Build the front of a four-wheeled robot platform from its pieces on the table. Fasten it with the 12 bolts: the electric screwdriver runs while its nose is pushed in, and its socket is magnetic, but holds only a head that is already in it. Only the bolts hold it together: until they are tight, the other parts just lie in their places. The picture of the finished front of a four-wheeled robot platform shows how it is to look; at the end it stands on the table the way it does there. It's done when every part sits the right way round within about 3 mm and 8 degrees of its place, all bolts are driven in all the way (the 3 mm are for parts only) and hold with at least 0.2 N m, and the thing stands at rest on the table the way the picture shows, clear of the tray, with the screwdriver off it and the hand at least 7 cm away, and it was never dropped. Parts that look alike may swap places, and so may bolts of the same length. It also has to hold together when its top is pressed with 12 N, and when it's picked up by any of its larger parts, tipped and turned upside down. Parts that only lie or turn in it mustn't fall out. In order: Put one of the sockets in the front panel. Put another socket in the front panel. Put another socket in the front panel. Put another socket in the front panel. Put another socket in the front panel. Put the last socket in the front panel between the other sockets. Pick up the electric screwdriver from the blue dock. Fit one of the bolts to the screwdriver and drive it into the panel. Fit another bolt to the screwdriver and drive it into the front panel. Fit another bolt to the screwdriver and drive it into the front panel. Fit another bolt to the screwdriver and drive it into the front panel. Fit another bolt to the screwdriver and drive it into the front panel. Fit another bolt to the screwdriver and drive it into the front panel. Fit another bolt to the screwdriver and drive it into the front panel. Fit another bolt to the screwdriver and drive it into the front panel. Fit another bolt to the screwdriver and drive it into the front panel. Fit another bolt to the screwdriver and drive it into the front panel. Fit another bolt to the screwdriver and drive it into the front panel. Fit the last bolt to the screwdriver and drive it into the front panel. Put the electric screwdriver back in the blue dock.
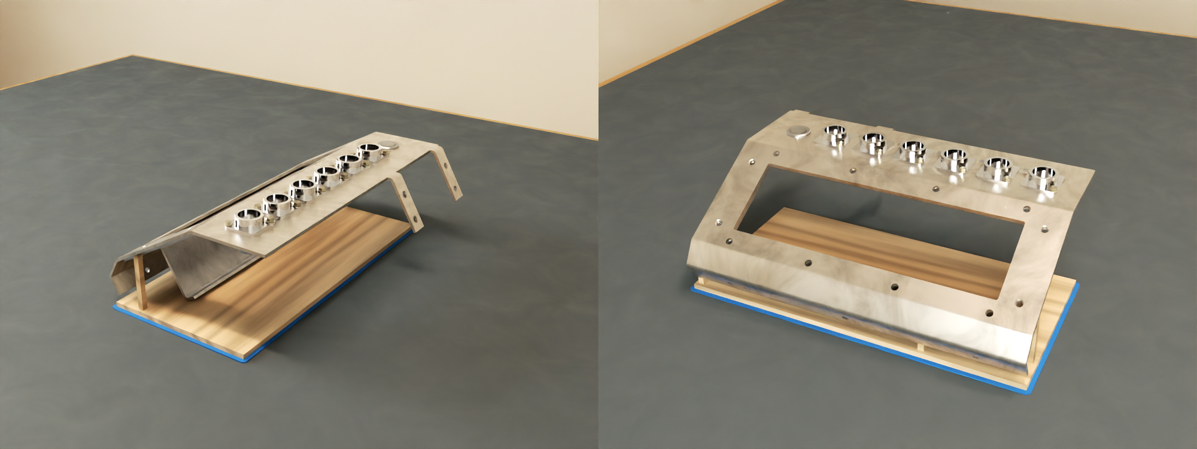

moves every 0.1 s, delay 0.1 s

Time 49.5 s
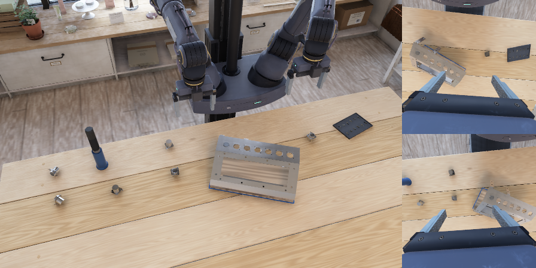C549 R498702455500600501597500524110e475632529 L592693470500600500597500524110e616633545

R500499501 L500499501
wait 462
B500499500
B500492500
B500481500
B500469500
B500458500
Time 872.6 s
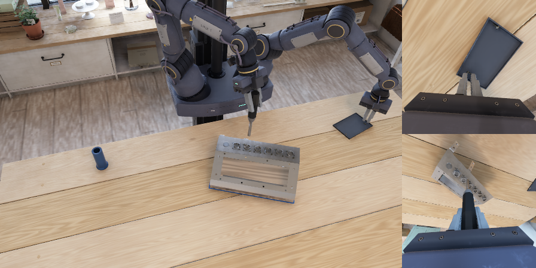C549 R549698453523593470580500560028e473630516 L686768503500600500414500551007e629659521

L497499502500456500500
L497499502500459500500
L497499502500465500500
L497499502500470500500
L498499502500476500500
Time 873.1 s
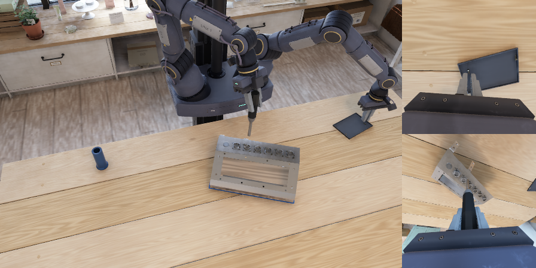C549 R549698453523593470580500560028e473630516 L685768504500600499402499478007e625660516

L498501502500483500500
L498502502501489500500
hold
L499500500500499499500
hold
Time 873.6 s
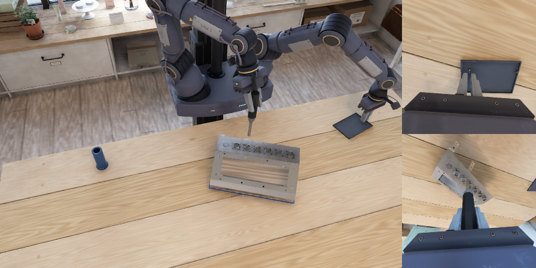C549 R549698453523593470580500560028e473630516 L684768505500600500410500456007e624661513

hold
hold
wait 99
L499501500
L499503500
L500504500
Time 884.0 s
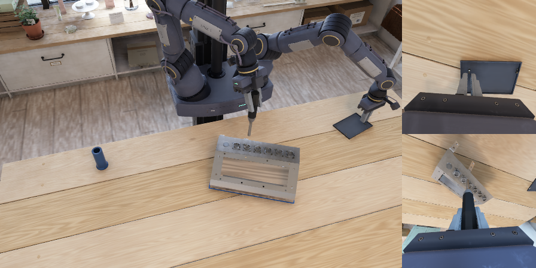C549 R549698453523593470580500560028e473630516 L684769505500600500410500456007e624662513

L500503500
L499503500
L499502501
L499502501
L499502501
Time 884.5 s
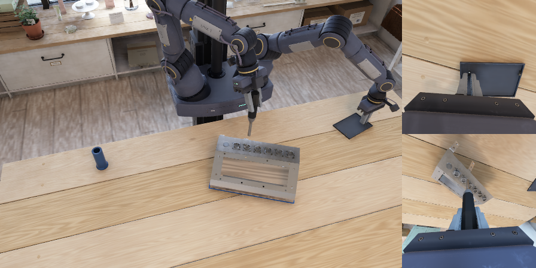C549 R549698453523593470580500560028e473630516 L685771504500600500410500456007e624663512

L499501500
L499500500
hold
L499499501500500500493
hold
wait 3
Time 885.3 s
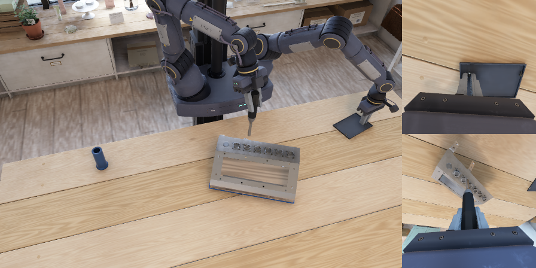C549 R549698453523593470580500560028e473630516 L685772504500600500410500456007e625664512

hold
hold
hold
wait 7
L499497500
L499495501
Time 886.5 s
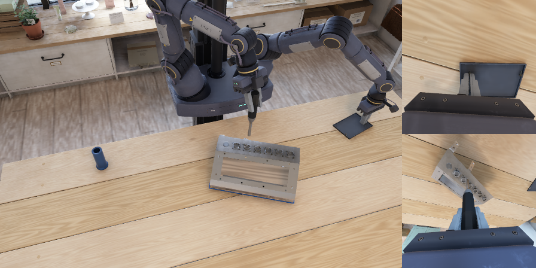C549 R549698453523593470580500560028e473630516 L685772504500600500410500456002e625664512

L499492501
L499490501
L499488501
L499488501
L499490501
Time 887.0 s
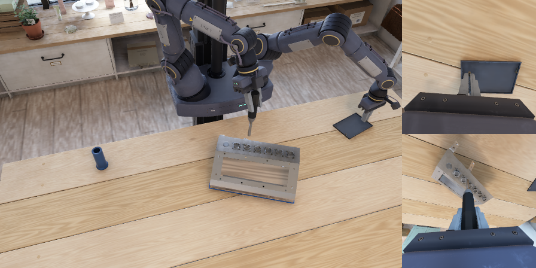C549 R549698453523593470580500560028e473630516 L685768505500600500410500456002e623661513

L499493500
L499496500
hold
hold
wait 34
R498498501 L499493501
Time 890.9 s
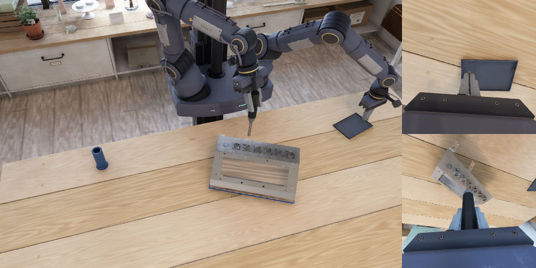C549 R549698453523593470580500560028e473630516 L685765505500600500410500456002e622660514

R498496501 L498485500
R499495502 L489479497499503500500
R501495503500499500500 L476476493500506501500
R502495504500498500500 L464477488500510501500
R504495504500496500500 L456480485499513501500
